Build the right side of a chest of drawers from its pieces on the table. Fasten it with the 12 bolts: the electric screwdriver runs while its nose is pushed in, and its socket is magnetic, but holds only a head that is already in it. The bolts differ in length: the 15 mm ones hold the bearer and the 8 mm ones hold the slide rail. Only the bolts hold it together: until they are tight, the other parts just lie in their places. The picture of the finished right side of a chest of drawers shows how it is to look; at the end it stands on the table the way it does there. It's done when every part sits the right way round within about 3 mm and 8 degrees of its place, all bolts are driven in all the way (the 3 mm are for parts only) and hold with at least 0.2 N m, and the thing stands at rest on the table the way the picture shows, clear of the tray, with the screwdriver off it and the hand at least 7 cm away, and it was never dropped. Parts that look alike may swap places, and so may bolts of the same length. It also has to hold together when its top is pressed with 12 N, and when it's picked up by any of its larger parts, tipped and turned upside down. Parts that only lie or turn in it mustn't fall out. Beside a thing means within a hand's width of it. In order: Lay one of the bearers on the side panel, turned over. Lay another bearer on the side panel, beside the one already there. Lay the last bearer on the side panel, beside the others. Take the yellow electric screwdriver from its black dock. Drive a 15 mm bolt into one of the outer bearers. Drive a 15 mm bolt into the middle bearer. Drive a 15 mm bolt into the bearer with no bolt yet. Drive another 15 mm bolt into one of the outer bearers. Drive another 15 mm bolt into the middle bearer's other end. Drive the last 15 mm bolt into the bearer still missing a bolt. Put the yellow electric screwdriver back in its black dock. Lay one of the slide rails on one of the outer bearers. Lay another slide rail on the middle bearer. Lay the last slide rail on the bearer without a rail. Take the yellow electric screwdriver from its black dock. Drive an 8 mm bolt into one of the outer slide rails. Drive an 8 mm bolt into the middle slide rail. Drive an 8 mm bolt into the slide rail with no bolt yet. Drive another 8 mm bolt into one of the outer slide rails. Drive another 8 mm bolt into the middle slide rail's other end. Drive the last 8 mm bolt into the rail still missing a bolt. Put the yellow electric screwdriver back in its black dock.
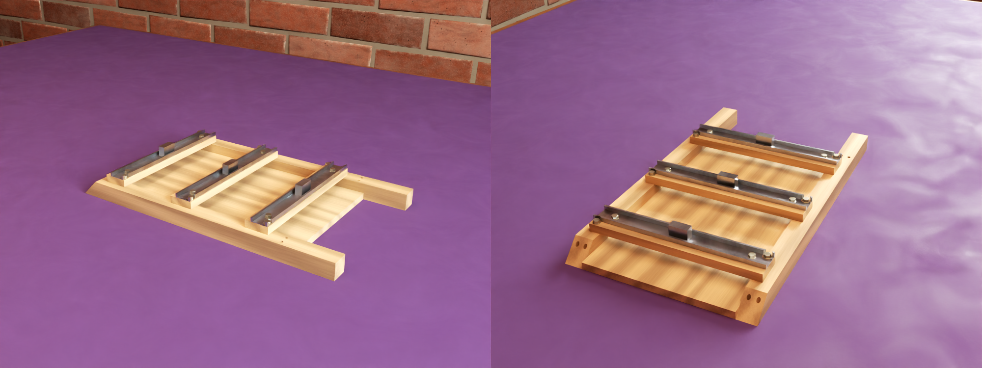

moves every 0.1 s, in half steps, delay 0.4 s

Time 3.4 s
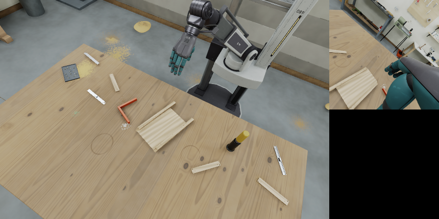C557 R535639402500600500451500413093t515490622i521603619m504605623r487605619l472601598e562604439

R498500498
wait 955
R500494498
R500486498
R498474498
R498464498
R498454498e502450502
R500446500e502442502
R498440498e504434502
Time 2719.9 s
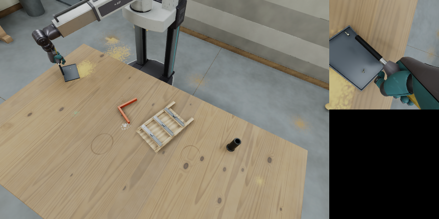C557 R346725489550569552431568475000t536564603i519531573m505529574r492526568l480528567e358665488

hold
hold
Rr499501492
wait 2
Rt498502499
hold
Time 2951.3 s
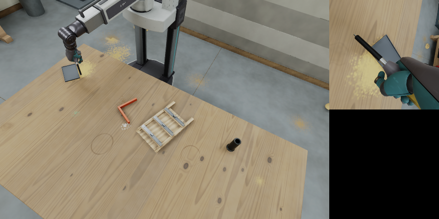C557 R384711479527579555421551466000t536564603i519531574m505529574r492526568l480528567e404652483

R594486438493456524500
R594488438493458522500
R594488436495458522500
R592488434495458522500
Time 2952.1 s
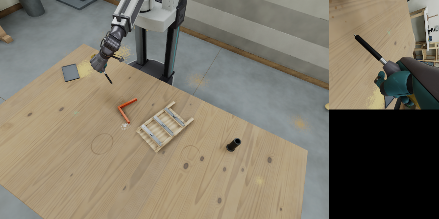C557 R421704452464580548445523420000t536564603i519531573m506529574r492526568l480528567e456652476

R591488444495456522500
R591488446495456522500m499500499r499501491
R589486445495456522500
R587488443495456522500
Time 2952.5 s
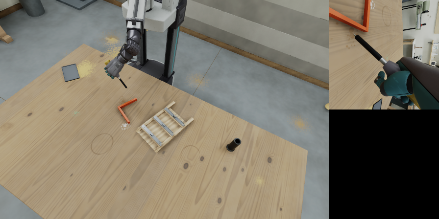C557 R440701439438572530470513406000t536564603i519531573m506529574r492526568l480528567e476654475

R583490443495456522500
R579494443495458522500
R579494443495458520500i501499494m501500499r500501491
R581490443495456520500l503501485
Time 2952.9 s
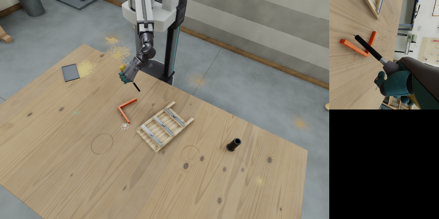C557 R459698427420560505499508400000t536564603i519531573m505529574r491526568l480528567e492658475

R583486443495456522500
R583486443495456522500
R581486443497456522500
R577486443497456522500
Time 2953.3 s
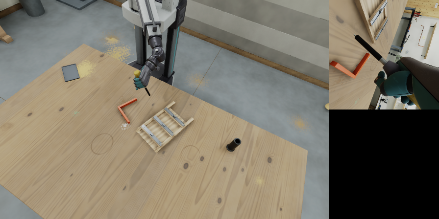C557 R476696414413545478528507404000t536564603i519531574m506529574r491526568l480528567e503662474

R575488443495456522500
R573488442495458522500
R569492446497462520500l502501485
R557504452499466516500r500501491
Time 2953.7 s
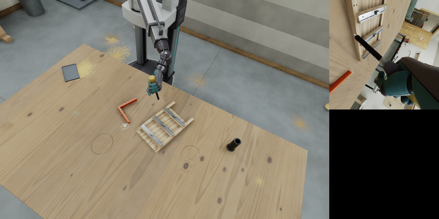C557 R495692401418529450555513417000t536564603i519531574m506529574r492526568l480528567e511664471

R540516466499474512500
R521526477498484506500m499500500
R509526487500492502500
R500518494
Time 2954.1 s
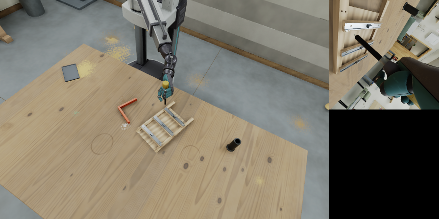C557 R511691390431516429573521435000t536564603i519531574m506529574r492526568l480528567e516667465

hold
Rm501500500
R496498498502498498500
Rl502501486
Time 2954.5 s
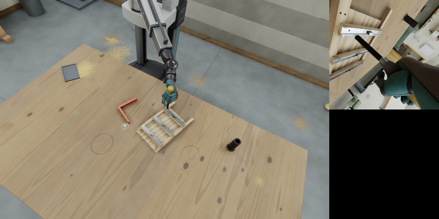C557 R515696387436512424576524440000t536564603i519531574m505529574r492526568l480528567e517672463

R498498500
hold
hold
hold
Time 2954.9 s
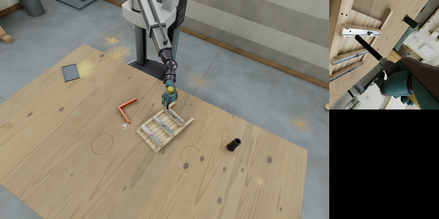C557 R514696386437513423577523441000t536564603i519531574m506529574r492526568l480528567e516672463

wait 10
Rm499500500
hold
hold
hold
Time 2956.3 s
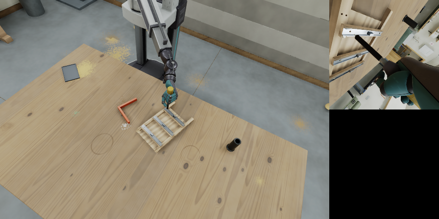C557 R515696386437513423577523441000t536564603i519531574m506529574r492526568l480528567e516672463

hold
hold
Rm501500499
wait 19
Rm499501500
Rr501501491
hold
hold
Rr500501491
Rm501499499
hold
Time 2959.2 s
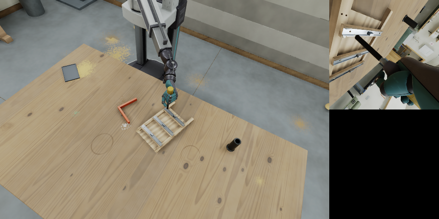C557 R515696386437513423577523441000t536564603i519531574m505529574r492526568l480528567e516672463

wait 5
Rr499501491
hold
Rl503501485
hold
hold
hold
Rr500501491l502501486
hold
hold
Ri500500494
hold
hold
hold
Ri501499494
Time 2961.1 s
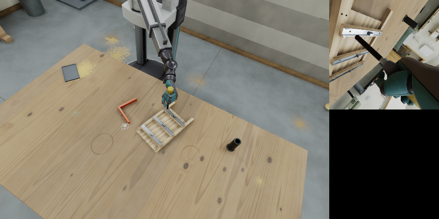C557 R515696386437513423577523441000t536564603i519532573m506529574r492526568l480528567e516672463

hold
hold
Rm499500500
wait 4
Rm501500499
hold
hold
Rl502501486
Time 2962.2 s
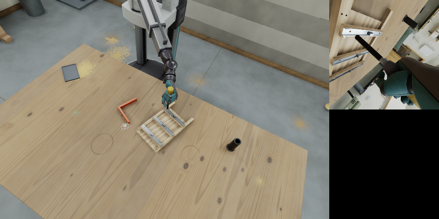C557 R515696386437513423577523441000t536564603i519532573m505529574r492526568l480528567e516672463

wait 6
Ri501498494
hold
Rr501501491
hold
hold
hold
Rr500501491
Ri501499494
hold
hold
hold
Rm500499500
Rr499501491
hold
hold
hold
hold
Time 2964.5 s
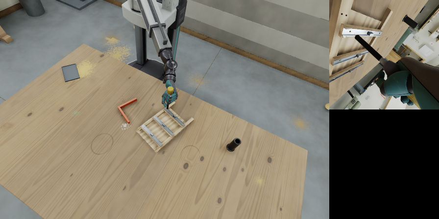C557 R515696386437513423577523441000t536564603i519531574m506528574r492526568l480528567e516672463

Rm500501499
hold
hold
Rr500501491
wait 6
Ri501500494
hold
hold
Rm499500500
Ri501499494
hold
hold
hold
Rm501500499
hold
hold
hold
hold
Rr501501491
hold
hold
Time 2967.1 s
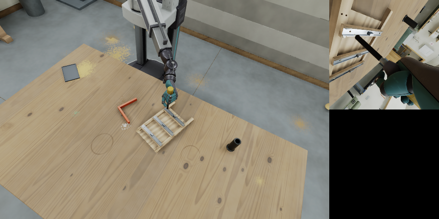C557 R515696386437513423577523441000t536564602i519532574m506529574r492526568l480528567e516672463

hold
hold
Rr500501491
Rl503501486
hold
Rr499500491
Ri500498494
Rl502501486
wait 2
Ri501499494l502501486
Rm500499500
hold
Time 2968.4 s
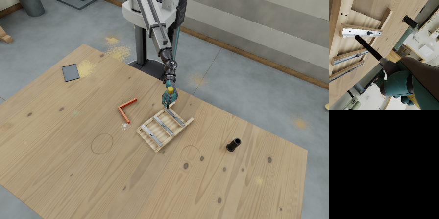C557 R515696386437513423577523441000t536564603i519531574m506528574r491526568l480528567e516672463

hold
hold
Rm500501500r500501492
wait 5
Rm500500499
hold
hold
Rr501501492
hold
hold
hold
hold
Ri501500494
Rr500501491
hold
hold
Rr499501491
Ri501499494
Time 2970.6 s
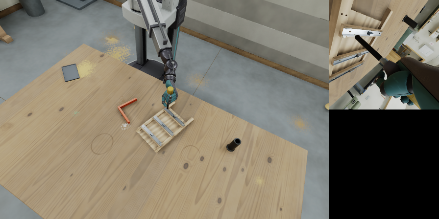C557 R515696386437513423577523441000t536564602i519532573m506529574r492526568l480528567e516672463

hold
hold
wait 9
Rm499500499r500501492
hold
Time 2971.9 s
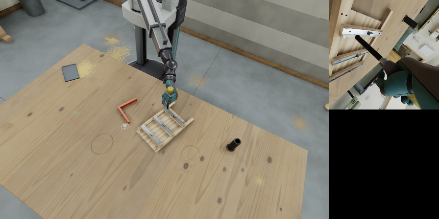C557 R515696386437513423577523441000t536564602i519532573m506529574r491526568l480528567e516672463

hold
hold
hold
Rm501500500
hold
Ri501498494
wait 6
Rr500501491
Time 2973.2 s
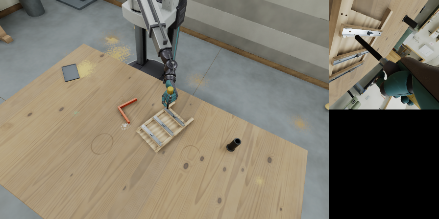C557 R515696386437513423577523441000t536564603i519531574m506529574r492526568l480528567e516672463

hold
hold
hold
Ri500499494
hold
hold
Ri501499494
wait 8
Rm500500499
hold
hold
hold
hold
Ri501500494
hold
hold
hold
hold
Ri501499494
hold
hold
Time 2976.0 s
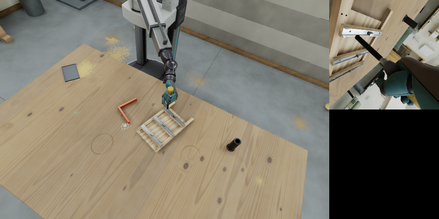C557 R515696386437513423577523441000t536564603i519532573m506529574r492526568l480528567e516672463

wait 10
Rm499499500
hold
hold
hold
Rm501500500
hold
Ri501498494
Rm500501499
